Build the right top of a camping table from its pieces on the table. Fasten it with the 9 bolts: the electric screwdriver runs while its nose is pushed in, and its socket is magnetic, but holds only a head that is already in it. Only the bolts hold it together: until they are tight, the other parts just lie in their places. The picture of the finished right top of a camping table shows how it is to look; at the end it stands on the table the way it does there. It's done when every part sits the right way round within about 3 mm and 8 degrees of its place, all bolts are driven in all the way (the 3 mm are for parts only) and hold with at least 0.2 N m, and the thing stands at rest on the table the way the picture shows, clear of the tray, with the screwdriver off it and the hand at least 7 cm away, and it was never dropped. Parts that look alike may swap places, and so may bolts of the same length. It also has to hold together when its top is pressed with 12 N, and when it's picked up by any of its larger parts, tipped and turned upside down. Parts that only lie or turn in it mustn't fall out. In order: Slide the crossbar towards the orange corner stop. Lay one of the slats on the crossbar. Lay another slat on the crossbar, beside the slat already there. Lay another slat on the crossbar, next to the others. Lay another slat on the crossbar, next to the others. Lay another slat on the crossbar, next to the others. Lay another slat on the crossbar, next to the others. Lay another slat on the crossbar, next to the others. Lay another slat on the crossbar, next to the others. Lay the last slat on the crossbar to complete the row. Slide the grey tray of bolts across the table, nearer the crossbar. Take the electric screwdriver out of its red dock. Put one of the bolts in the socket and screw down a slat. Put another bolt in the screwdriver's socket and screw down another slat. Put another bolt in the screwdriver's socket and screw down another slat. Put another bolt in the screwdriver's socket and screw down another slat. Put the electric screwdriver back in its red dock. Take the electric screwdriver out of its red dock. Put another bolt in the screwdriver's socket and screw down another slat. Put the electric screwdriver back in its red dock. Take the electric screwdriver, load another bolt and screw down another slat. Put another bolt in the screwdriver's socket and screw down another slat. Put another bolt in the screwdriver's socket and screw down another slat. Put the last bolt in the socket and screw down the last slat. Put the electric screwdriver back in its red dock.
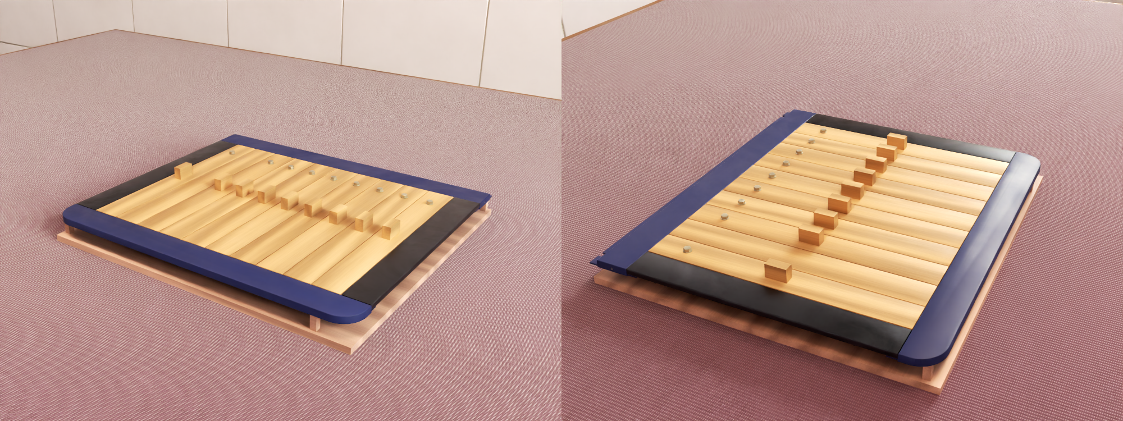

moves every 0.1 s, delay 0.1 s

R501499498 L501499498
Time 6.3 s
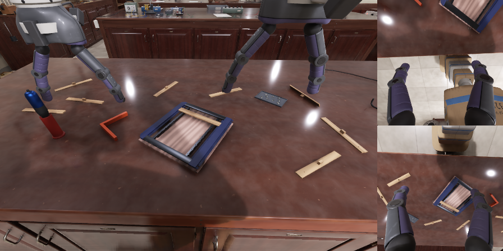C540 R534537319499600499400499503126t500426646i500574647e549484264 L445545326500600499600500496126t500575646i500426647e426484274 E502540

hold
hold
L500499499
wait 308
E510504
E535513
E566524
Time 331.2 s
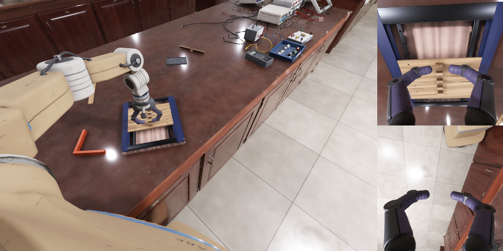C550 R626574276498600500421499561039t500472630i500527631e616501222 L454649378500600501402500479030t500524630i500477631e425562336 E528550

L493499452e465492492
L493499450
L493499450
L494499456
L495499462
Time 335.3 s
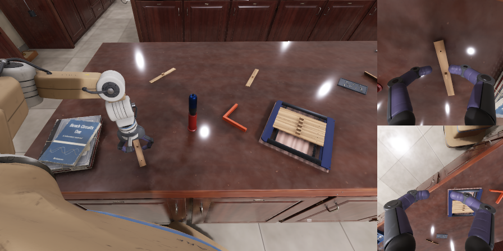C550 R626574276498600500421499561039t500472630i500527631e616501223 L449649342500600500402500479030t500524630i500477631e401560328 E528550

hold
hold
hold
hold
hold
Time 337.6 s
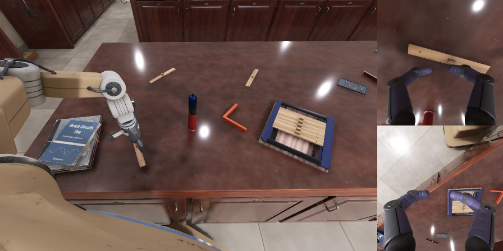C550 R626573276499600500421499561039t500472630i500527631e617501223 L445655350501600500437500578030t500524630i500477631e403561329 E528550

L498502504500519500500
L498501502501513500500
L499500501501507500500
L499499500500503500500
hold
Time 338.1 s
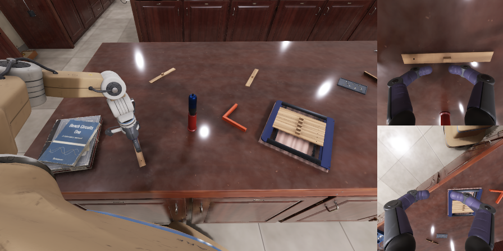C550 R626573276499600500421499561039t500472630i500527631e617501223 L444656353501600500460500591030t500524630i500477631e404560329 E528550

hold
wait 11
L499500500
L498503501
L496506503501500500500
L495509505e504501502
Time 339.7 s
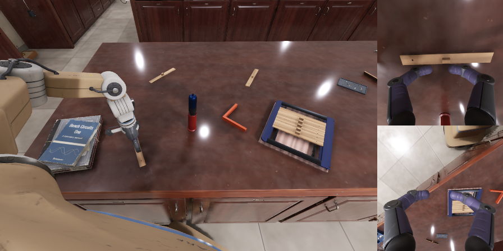C550 R626573276499600500421499561039t500472630i500527631e617501223 L444657353501600500460500592030t500524630i500477631e404561329 E528550

L494511505
L495512504
L497510502
L499507500
L500504499501501500500
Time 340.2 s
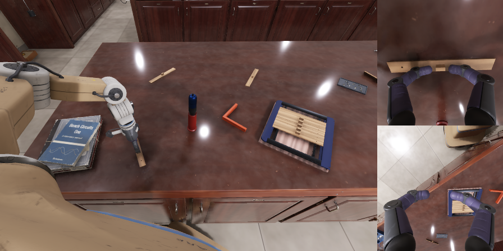C550 R626573276499600500421499561039t500472630i500527631e617501223 L441663356501600501460500592030t500524630i500477631e406563330 E528550

L500502499
hold
hold
Lt500493500i500505500
hold
hold
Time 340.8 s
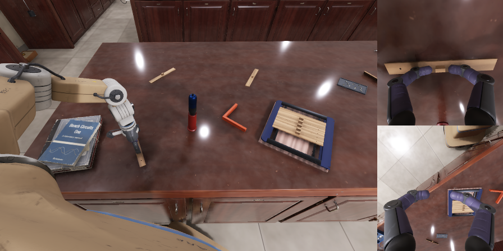C550 R626573276498600500421499561039t500472630i500527631e616501223 L442664356501600501461499592024t500520630i500479630e406563330 E528550

Li500504500
Li500504501
Lt500498501i500504501
Lt500497500
Lt500498498i500505497
Lt500492495i500514492
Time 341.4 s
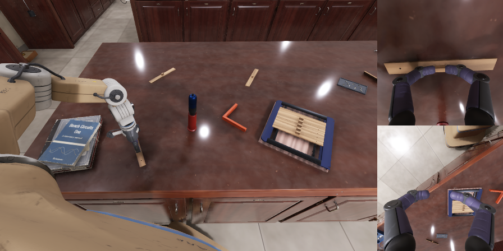C550 R626573276498600500421499561039t500472630i500527631e616501223 L442664356501600501461499592015t500516630i500485631e406563330 E528550

Lt500489493i500519488
Lt500490494i500516490
Li500517491
Lt500490495i500516492
Lt500491496i500515493
Lt500492496i500514493
Li500513494
Lt500493496i500511494
Lt500494497i500511495
hold
Li500510495
hold
hold
hold
hold
Li500509496
hold
hold
Lt500495498
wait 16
L500498499
L500495499
L500488499t500494497
L500480499
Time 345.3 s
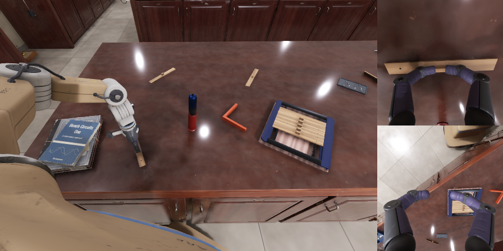C550 R626573276499600500421499561039t500472630i500527631e617501223 L441663356501600501461499592013t500516630i500486630e405562329 E528550

L500474495t500495497
L499471490
L499475480
L500482470
L500489460
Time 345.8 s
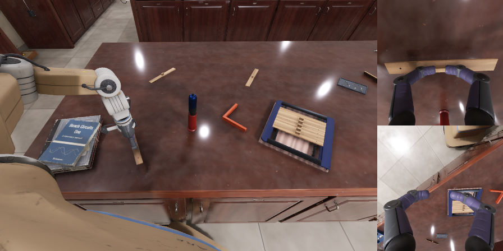C550 R626573276498600500421499561039t500472630i500527631e617501223 L441651350501600502461499592013t500515629i500486630e398557327 E528550

L499496454
L499499450
L499500450
L499499456
L499499462
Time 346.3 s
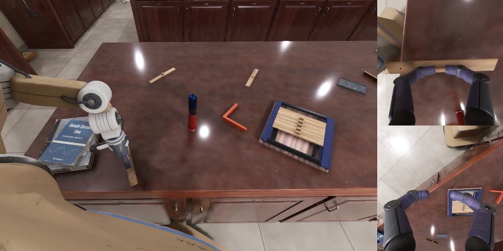C550 R626573276498600500421499561039t500472630i500527631e617501223 L441650326501600502461498592013t500515629i500486630e393557323 E528550

L500499471
L500499481
L500499489
hold
L500499499499500500500
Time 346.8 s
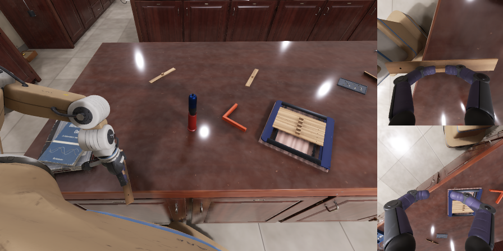C550 R626573276498600500421499561039t500472630i500527631e617501223 L440650316501600501460499592013t500515629i500486630e392559322 E528550

hold
hold
hold
hold
B501499499
B505493493
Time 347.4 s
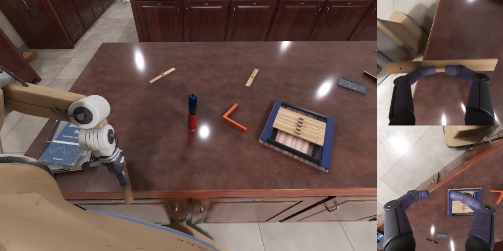C550 R626573276499600500421499561039t500472630i500527631e617501223 L441650316501600501460500592013t500515629i500486630e392559322 E528550

B513482481
B522469467
L505497499 B528460458
B531454453
B531454453
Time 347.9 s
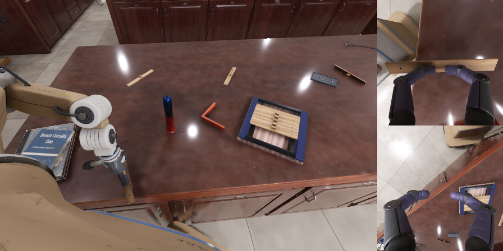C550 R627574276498600500421499561039t500472630i500527631e615501225 L442650316501600501461500592013t500515629i500486630e389559320 E528550

B527461460
B521470469
B512483482
B507492490
B511490487
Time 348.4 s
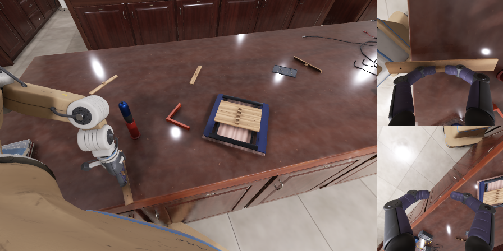C550 R625573276498600500421499561039t500472630i500527631e616501223 L439650316500600501460499592013t500515629i500486630e391559322 E528550

B520481477
B529472466
B535467459
B538465456
Lt500495498 B537465457
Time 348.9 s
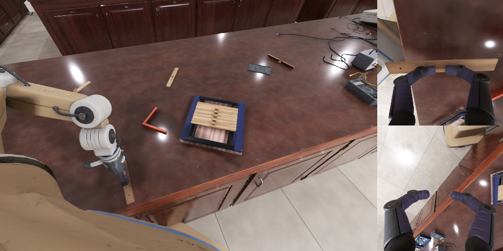C550 R627574276498600500421499561039t500472630i500527631e616501223 L441650316500600500461500592013t500515629i500486630e392559322 E528550

B531470463
B524478472
B514487483
hold
hold
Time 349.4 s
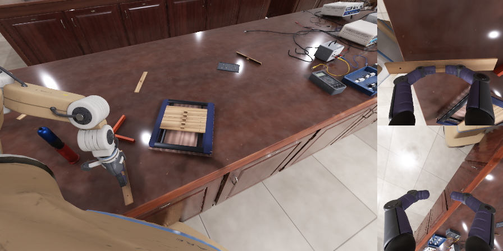C550 R625573276498600500421499561039t500472630i500527631e615501222 L439650315500600501460500592013t500516630i500486630e390559322 E528550

hold
hold
Li500508496
hold
hold
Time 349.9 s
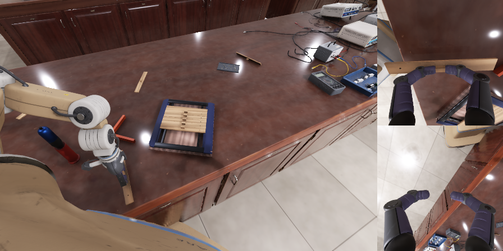C550 R626573276498600500421499561039t500472630i500527631e616501223 L441650316501600501460500592013t500516630i500486630e392559322 E528550

hold
hold
hold
hold
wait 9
L502498501500499500500
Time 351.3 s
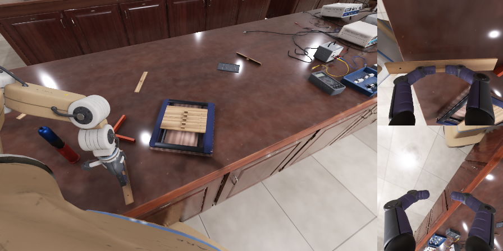C550 R626573276499600500421499561039t500472630i500527631e617501223 L441650316501600501460500592013t500516630i500486630e392559322 E528550

L505498505500497500500
L510498510500494500500
L515498515500491500500
L522497522500488500500
L528496528500485500500e527499518
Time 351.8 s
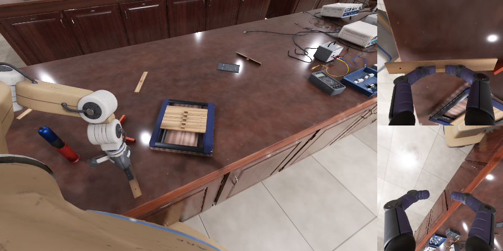C550 R626573276499600500421499561039t500472630i500527631e617501223 L446650321501600500451500587013t500516630i500486630e396560325 E528550

L533495532500482499500e533495521
L534495534501481499500e535492520
L533496533501481500500
L532495532500482500500e536496514
L532496532500482500500e537494513
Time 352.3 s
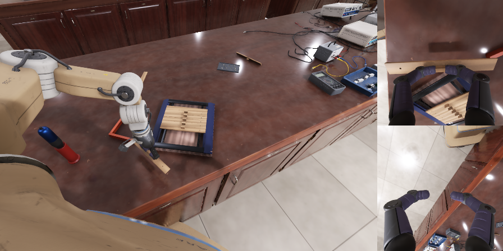C550 R626573276499600500421499561039t500472630i500527631e616501223 L463648339501600500426500567013t500516630i500486630e412558334 E528550

L533496534501482499500
L535496535501481499500
L536496535501480499500
L533497532501481500500
L529498529500483500500
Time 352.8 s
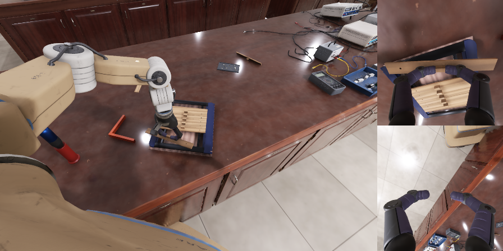C550 R626573276499600500421499561039t500472630i500527631e616501223 L481647357502600500407501538013t500516630i500486630e432557338 E528550

L525502526501485499500
L521507522501488499500
L515512516501491500500
L509516509501494500500
L504516504
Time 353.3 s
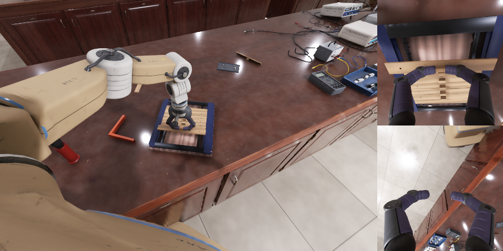C550 R626573276499600500421499561039t500472630i500527631e616501222 L492651369502600500401502516013t500516630i500486630e454559336 E528550

L500512501
L498508499
L498505498
hold
hold
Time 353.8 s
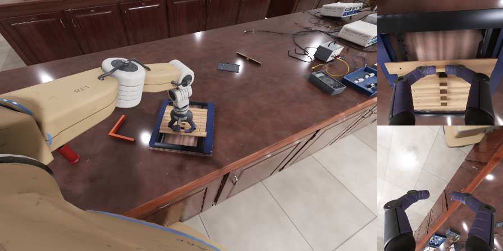C550 R626573276498600500421499561039t500472630i500527631e616501222 L493656370502600501401502514013t500516630i500486630e460563333 E528550

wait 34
L498499498
L497500498
L497501498
L496501498
L496501498499500499500
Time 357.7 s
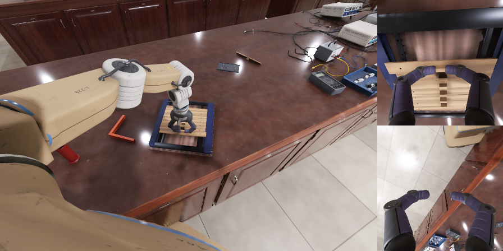C550 R626573276498600500421499561039t500472630i500527631e616501223 L493657370502600501401502515013t500516630i500486630e460563333 E528550

L496500498
L497499497500500500500
L496499498
L497500498500500502500
L498500498500500502500
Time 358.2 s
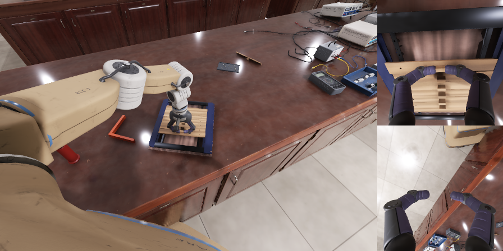C550 R626573276498600500421499561039t500472630i500527631e616501222 L492658371502600500401502514013t500515630i500486630e462564332 E528550

hold
L499499497501500501500
L499499498
hold
hold
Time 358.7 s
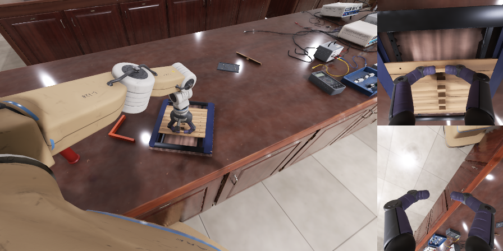C550 R626573276498600500421499561039t500472630i500527631e616501223 L492659371500600501401500514013t500515630i500486630e466565330 E528550

L498499497
Li500509496
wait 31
Lt500497499i500505498
Lt500501500i500501500
Lt500502500i500498500
Lt500504500i500496500
Lt500508501i500491500
Lt500508502i500491501
Lt500507502i500491501
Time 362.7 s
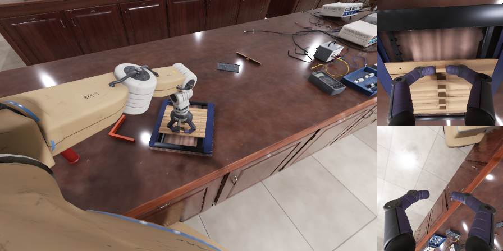C550 R626573276498600500421499561039t500472630i500527631e616501223 L492659371500600501401499514021t500520629i500482630e466565330 E528550

Lt500505501i500494501
Lt500504501i500496501
hold
L497497497
L497495497t500498500i500500501
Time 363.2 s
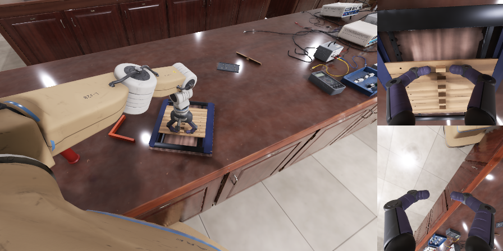C550 R626573276498600500421499561039t500472630i500527631e616501223 L492659371500600501401499514035t500526630i500475630e466565330 E528550

L497489497t500494498i500506498
L498481497t500491497i500511496
L498476497t500492497i500512495
L498478497i500507497
L498485497t500505502i500494503
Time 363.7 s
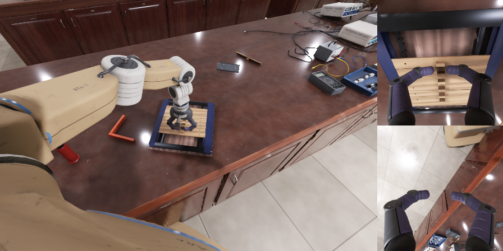C550 R626573276498600500421499561039t500472630i500527631e616501222 L492652371500600501401500514018t500518628i500483627e460561334 E528550

L498492498t500507503
hold
hold
hold
hold
hold
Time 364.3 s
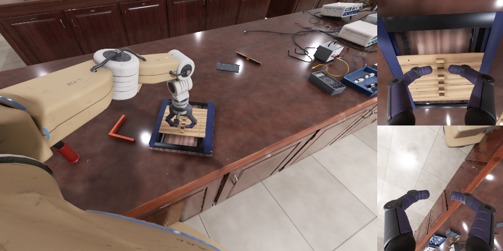C550 R626573276498600500421499561039t500472630i500527631e616501223 L492649371500600501401500514030t500524630i500477630e458559335 E528550

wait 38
L498496496
L496491493
L494482489e483488507
L492473484e476479509
L489466480e474474509
L487464478e475472506
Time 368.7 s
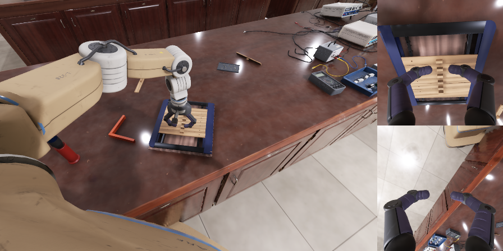C550 R626573276498600500421499561039t500472630i500527631e616501222 L490642367500600501401500514030t500524630i500477630e449554338 E528550

L489467481
L492478487e491482502
L495487492
hold
hold
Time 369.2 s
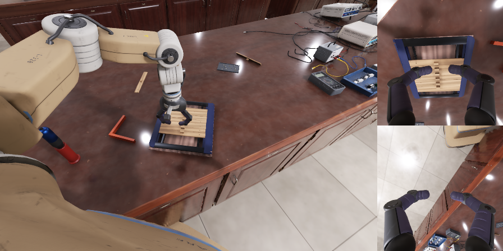C550 R626574276498600500421499561039t500472630i500527631e616501223 L486630360500600501401500514030t500524630i500477630e439543340 E528550

hold
hold
hold
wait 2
B502498500
B505497500
